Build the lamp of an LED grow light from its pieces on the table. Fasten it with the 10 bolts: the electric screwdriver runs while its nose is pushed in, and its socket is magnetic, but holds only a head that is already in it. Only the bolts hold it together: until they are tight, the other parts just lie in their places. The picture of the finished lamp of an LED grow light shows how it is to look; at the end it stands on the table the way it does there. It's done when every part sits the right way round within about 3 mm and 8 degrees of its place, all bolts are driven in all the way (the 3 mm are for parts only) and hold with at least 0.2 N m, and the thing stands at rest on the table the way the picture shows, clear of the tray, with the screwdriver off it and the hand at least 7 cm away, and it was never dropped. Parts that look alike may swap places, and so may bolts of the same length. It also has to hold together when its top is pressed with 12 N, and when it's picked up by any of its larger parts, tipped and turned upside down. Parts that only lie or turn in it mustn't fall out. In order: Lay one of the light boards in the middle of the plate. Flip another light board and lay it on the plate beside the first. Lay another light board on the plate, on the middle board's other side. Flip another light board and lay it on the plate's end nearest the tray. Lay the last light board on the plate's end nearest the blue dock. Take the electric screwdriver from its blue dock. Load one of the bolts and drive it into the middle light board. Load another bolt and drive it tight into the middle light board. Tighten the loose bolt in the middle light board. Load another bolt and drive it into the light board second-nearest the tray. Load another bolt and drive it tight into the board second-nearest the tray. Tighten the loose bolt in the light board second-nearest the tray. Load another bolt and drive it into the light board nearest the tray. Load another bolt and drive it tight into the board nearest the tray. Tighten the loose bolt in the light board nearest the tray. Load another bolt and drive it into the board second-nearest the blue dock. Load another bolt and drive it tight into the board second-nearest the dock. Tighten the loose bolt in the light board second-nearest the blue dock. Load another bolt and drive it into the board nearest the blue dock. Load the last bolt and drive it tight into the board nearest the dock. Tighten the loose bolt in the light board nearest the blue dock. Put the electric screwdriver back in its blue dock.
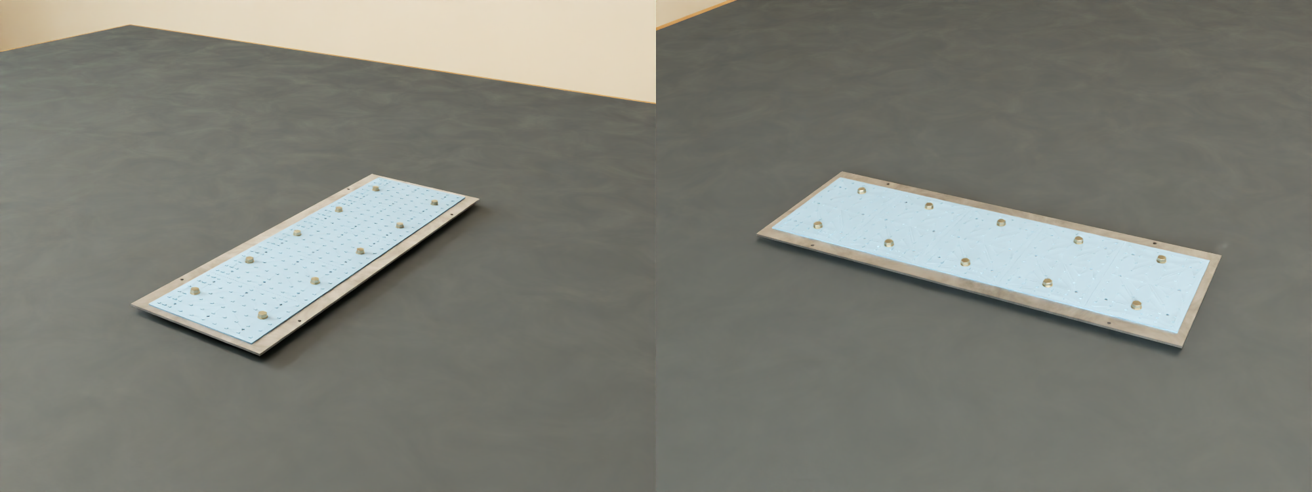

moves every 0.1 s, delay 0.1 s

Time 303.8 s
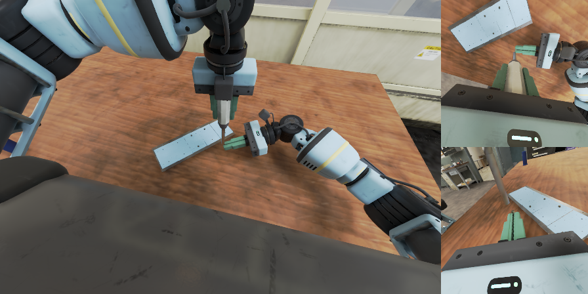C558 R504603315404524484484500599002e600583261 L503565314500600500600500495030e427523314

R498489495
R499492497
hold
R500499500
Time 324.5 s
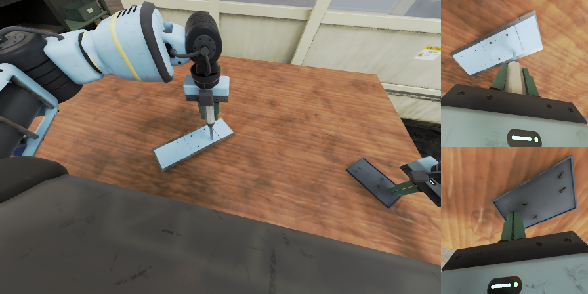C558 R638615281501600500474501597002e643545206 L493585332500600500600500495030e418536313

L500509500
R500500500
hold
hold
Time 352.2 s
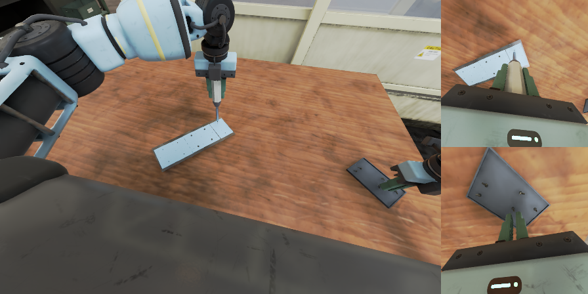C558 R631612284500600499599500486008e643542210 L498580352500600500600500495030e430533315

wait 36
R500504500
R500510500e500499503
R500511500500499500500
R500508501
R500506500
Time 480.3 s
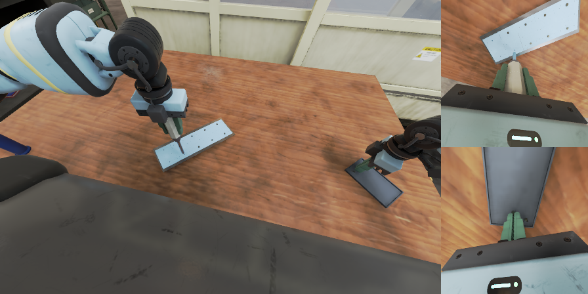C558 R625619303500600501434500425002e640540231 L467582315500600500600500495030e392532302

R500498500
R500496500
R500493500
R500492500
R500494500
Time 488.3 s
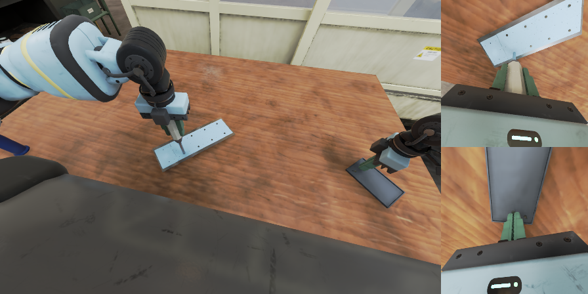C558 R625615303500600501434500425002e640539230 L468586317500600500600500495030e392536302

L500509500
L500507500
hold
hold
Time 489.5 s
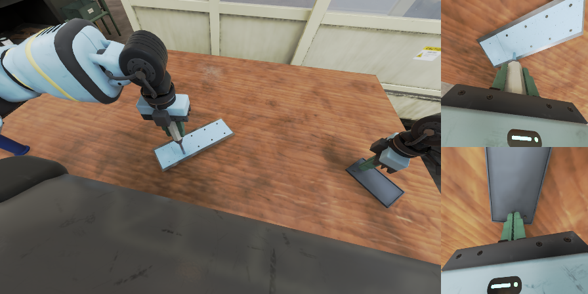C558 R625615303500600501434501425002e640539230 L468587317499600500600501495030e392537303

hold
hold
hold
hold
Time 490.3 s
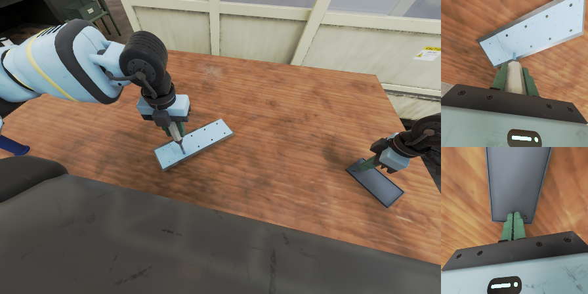C558 R625615303500600501434501425002e640539230 L468587317499600500600501495030e392537303

hold
hold
hold
hold
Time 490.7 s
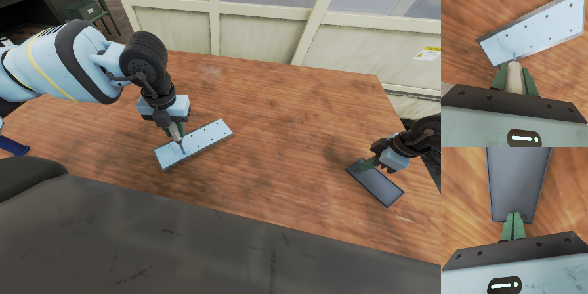C558 R625615303500600501434501425002e640539230 L468587317499600500600501495030e392537303

hold
hold
hold
hold
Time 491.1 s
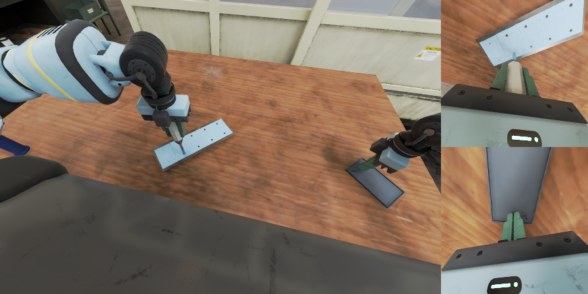C558 R625615303500600501434501425002e640539230 L468587317499600500600501495030e392537303

hold
hold
hold
hold
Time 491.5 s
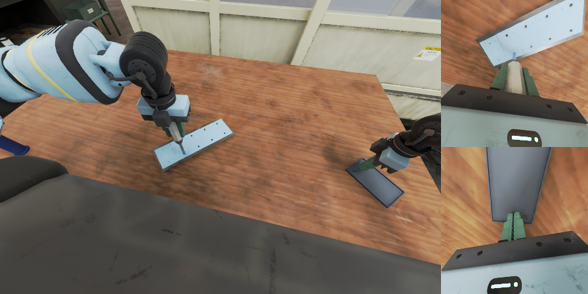C558 R625615303500600501434501425002e640539230 L468587317499600500600501496030e392537303

hold
hold
hold
hold
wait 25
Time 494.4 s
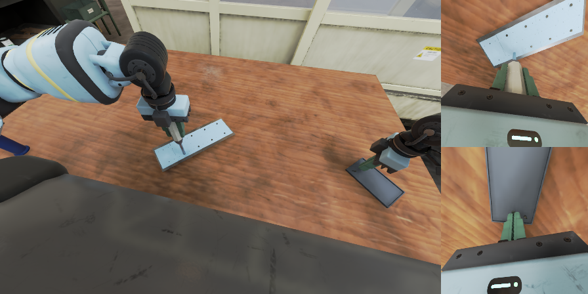C558 R625615303500600501434501425002e640539230 L468587317499600500600501495030e392537303

hold
L499503501499500499500
L495500503497500496500
L492498505495500492500
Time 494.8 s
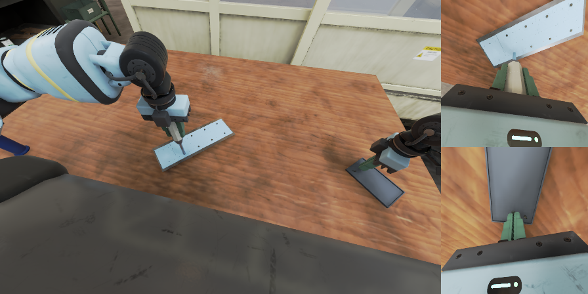C558 R625615303500600501434500425002e640539230 L467587317500600499600500495030e390537302

L488500507492500489500
L486502509491500487500
L485504510490500486500
L486505510490500486500
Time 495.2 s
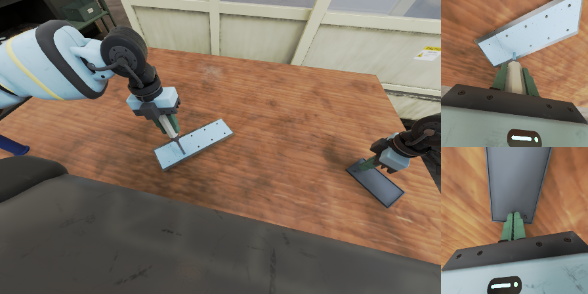C558 R625615303500600501434500425002e640539230 L462587320518598487598481496030e381540294

L486505509490500487500
L488505508492500488500
L491503506493500490500
L494500504495500494500
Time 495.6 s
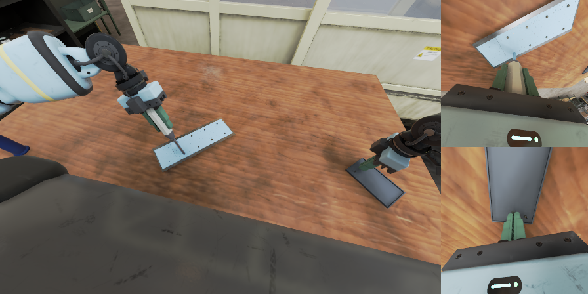C558 R625615303500600501434500425002e640539230 L457589324535590475593463500030e377542289

L497497502498500497500
L499492501501500500500
L500483502503500504500
L502477504507500510500
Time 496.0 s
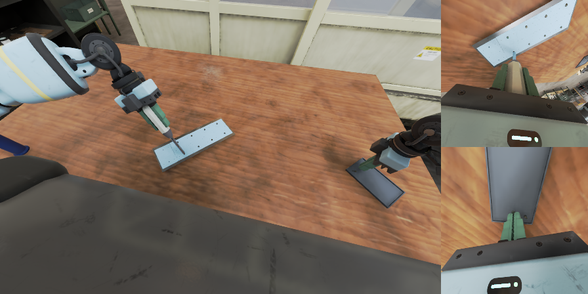C558 R625615303500600501434500425002e640539230 L455587325540588473591459501030e376542289

L505475506513500519500e515480516
L508479507517500524500
L510488506516500523500
L508501503512500517500
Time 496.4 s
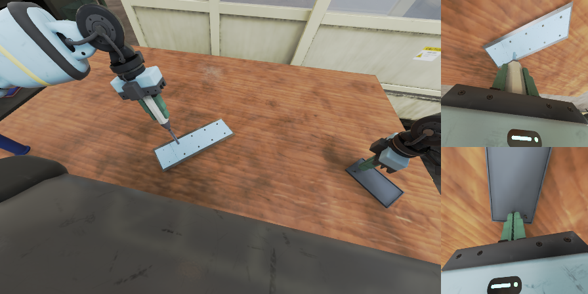C558 R625616303500600501434501425002e640539230 L457579328517598488598483496029e382536295

L504507500507500509500
L502508498503500503500
hold
hold
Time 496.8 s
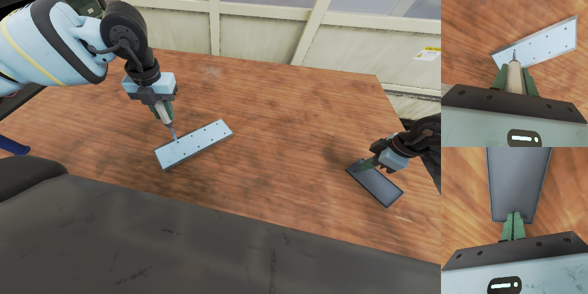C558 R625616303500600501434500425002e640539230 L459581328500600500600500495030e388535299

hold
hold
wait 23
L500501501
L500506502
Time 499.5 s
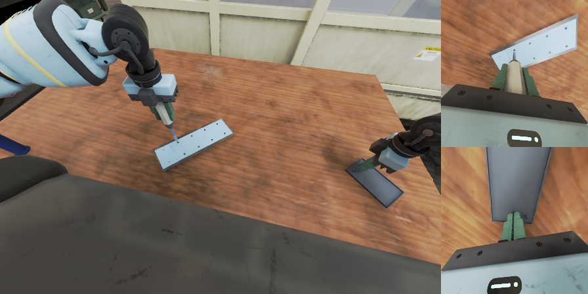C558 R625616303500600501434500425002e640539230 L460581328500600500600500495030e388535299

L499511503
L499510503e501509500
hold
hold
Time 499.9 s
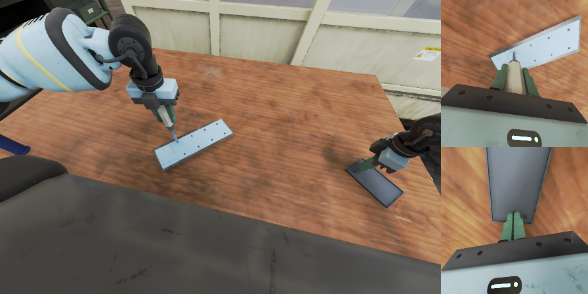C558 R625616303500600501434500425002e640539230 L459586329500600500600500495030e388539300

hold
hold
hold
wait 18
L500502500
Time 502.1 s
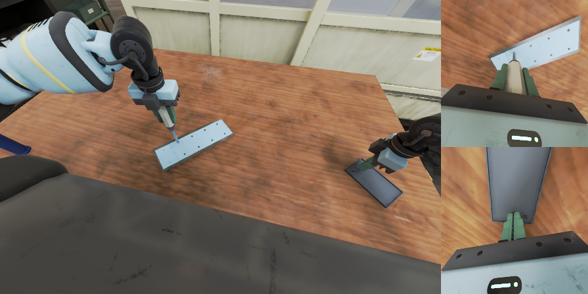C558 R625616303500600501434500425002e640539230 L459586329500600500600500495030e388539300

L500507500e500508500
L500510500
L500509500
hold
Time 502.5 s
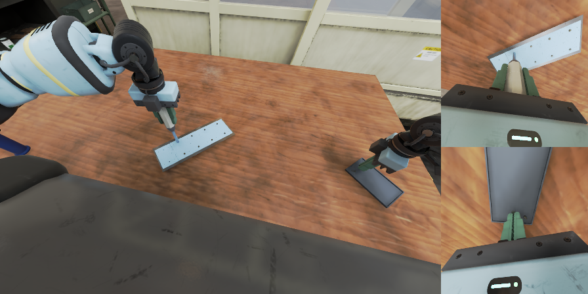C558 R625616303500600501434501425002e640539230 L459587329500600501600500495030e388540300

hold
hold
hold
hold
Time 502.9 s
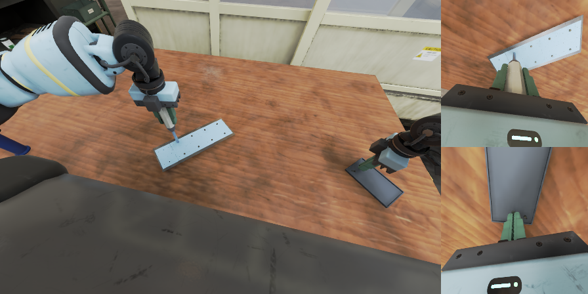C558 R625616303500600501434501425002e640539230 L459587329500600500600500495030e388540300

hold
hold
hold
hold
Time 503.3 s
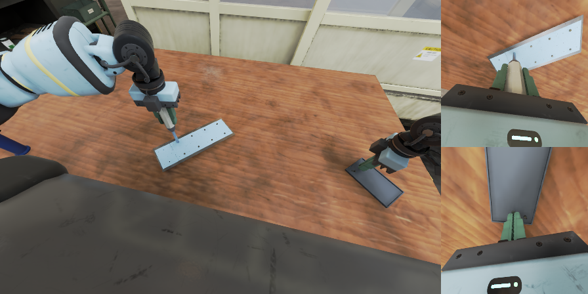C558 R625616303500600501434500425002e640539230 L459587329500600500600500495030e388540300

hold
hold
hold
hold
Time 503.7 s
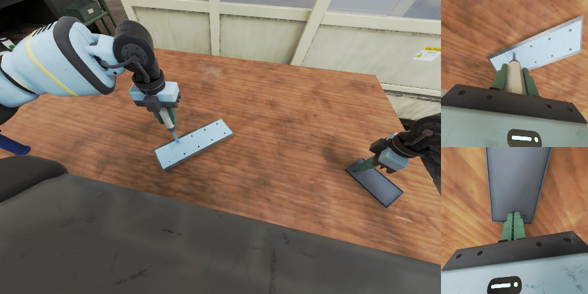C558 R625616303500600501434500425002e640539230 L459588329500600500600500495030e388540300

hold
hold
hold
hold
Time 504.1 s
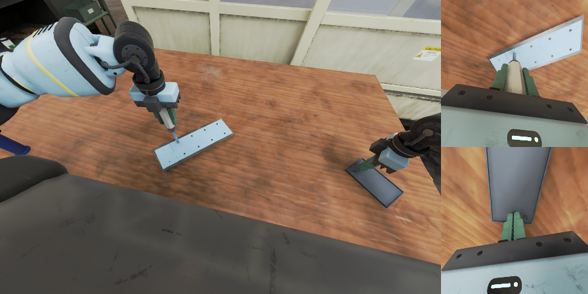C558 R625616303500600501434501425002e640539230 L459588329500600500600500495030e388540300

hold
hold
hold
hold
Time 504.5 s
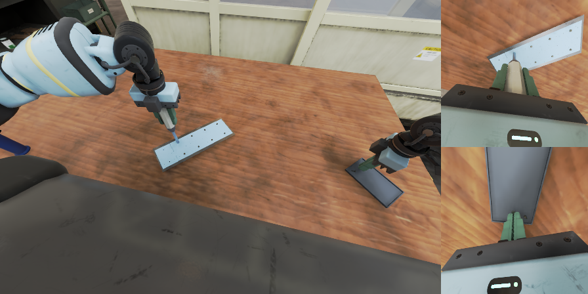C558 R625616303500600501434501425002e640539230 L459588329500600500600500495030e388540300

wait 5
R500499501 L499503500
R498492500499497501500 L496501499501500496500
R495485500499491503500 L492499497503500493500
R489481501500481506500 L488500495505500489500
R484480503501473509500 L485503493506500486500
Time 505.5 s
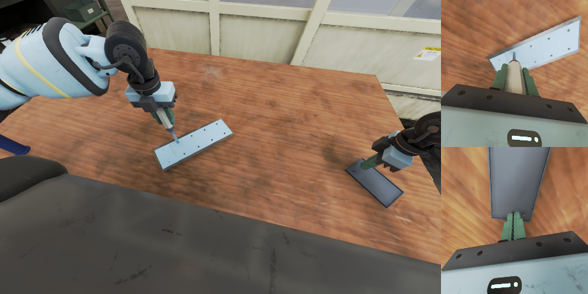C558 R624612303498600500438499421002e640538230 L458587329506600502600494495030e384540296

R478483504502468511500e498495505 L484505493506500484500
R473488505502466512500 L484506493506500484500e466500458
R470493506504465512500e497500510 L485506494506500485500
R469496505506466513500 L486506494506500486500
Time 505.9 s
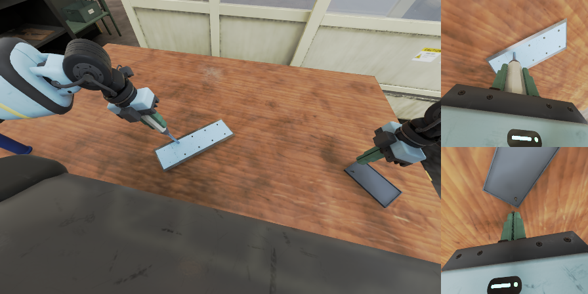C558 R613605305481598497487494401002e639537233 L450589325532594513595469493030e366541275

R469494507508467513500 L489504495505500489500
R468499505508467513500 L492503497503500492500
R467499506510467513500 L496499499502500496500
R466499506512468513500 L499494499
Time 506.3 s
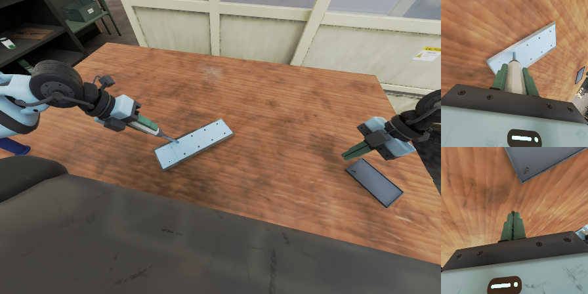C558 R599603307464593494536508407002e637539237 L445590323546587519589455491030e360539264

R465500505513469514500 L499489499500500500500
R464500505514470514500 L498484499
R464500504516471514500 L503480499499500502500
R464500504517471514500e493510510 L511477497498500505500
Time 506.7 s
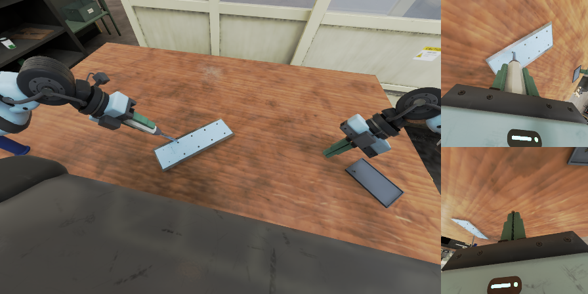C558 R585603309450586492566532432002e635543241 L445586323546587519589455491030e360538264

R465501505518472514500 L519475496497500506500
R466501506519473514500 L524476496497500506500
R465502505520474515500 L528479495497500507500
R465500506521475515500 L530481495498500507500
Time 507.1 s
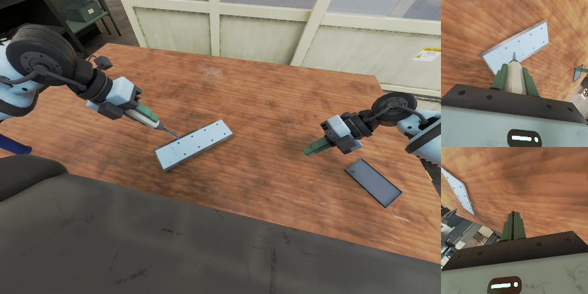C558 R570604311437577489577560476002e632550246 L452577322539591516592462492030e365538274

R465501506522477514500 L531483495497500507500
R464501505523478514500 L531483495497500506500
R463501505524478515500 L533484494497500506500
R464501505525479515500 L533485494498500506500
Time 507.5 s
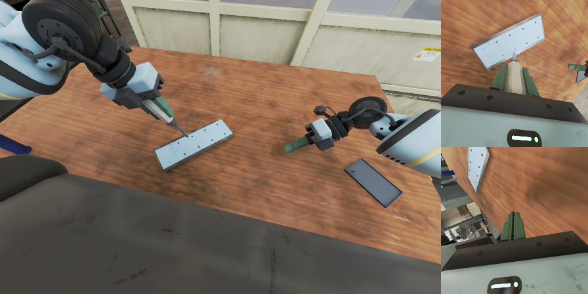C558 R552604314424564487558576531002e625560252 L467569319528595512596473494029e382536295

R464502504525481515500e485520510 L533487494498500507500
R463502504526482515500 L533488493497500507500e543486527
R463501505527483515500 L534490494497500507500
R464501505527485516500 L534491496497500506500
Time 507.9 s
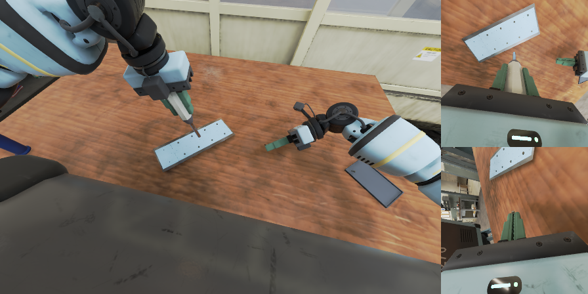C558 R536604315415550485526565571002e617569256 L482563316517598508598483495030e401530307

R463501504528486516500 L535494495497500507500
R463501502528487515500 L534497495497500507500
R462501501529488515500 L531501495498501506500
R463502500528490514500 L525504497498500506500e533488505
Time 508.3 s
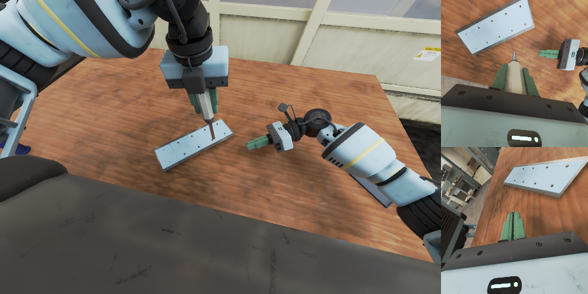C558 R522605317408537484499538593002e609577258 L495561315507600503600493495030e416527313

R466501499523493512500 L517507499498500505500e522487502
R472499498516496509500e482512502 L510509499
R478499498509498505500 L504509500500500501500
R485498499 L501507501
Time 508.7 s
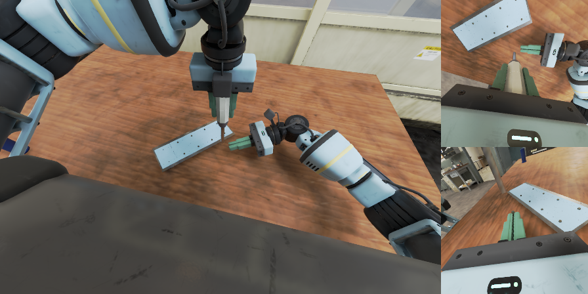C558 R507605316404525484484503599002e600586259 L503564314500600501600500495030e427523314

R492501498 L499506500
hold
hold
L500499500499500500500
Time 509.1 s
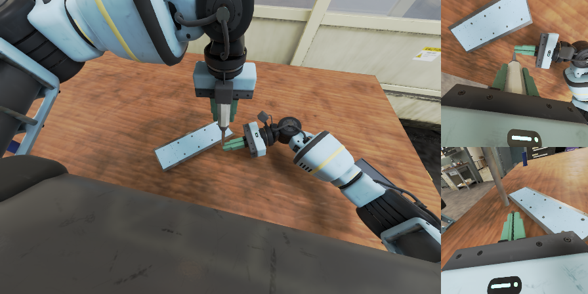C558 R503605316404524484484500599002e597587260 L503567314500600501600500495030e427525314

hold
hold
hold
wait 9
R500497498
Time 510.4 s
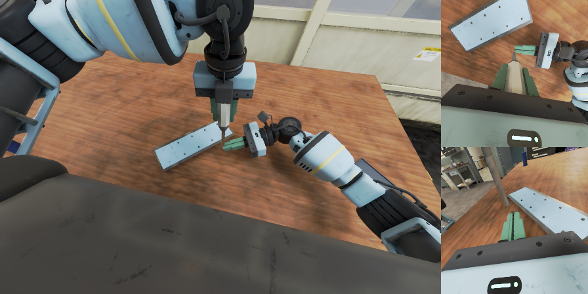C558 R503605316404524484484500599002e598587260 L503567314500600500600500495030e427525314

R500491495
R500489494
R500493496
R499497498
